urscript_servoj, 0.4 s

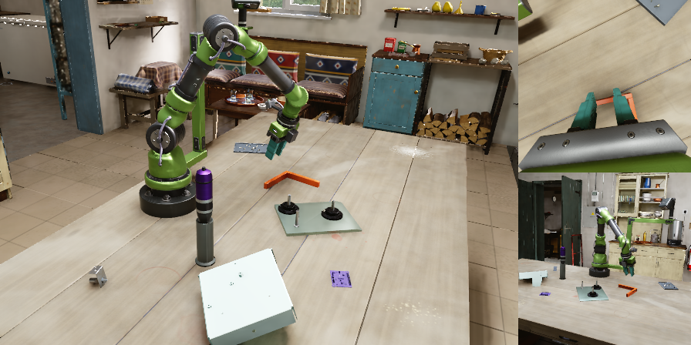R joints -14 25 34 112 -9 65 39, 206 292 862, -34 14 -93, 27 96 5, 32. Camera 668 -895 1361, -36 84 -41, 91 41 4
servoj([-0.2509, 0.4299, 0.5942, 1.9485, -0.1610, 1.1423, 0.6845])
rq_move(168)

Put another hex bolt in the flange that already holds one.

servoj([-0.3603, 0.5759, 0.6757, 1.8872, 0.0216, 1.1324, 0.7623])
rq_move(170)
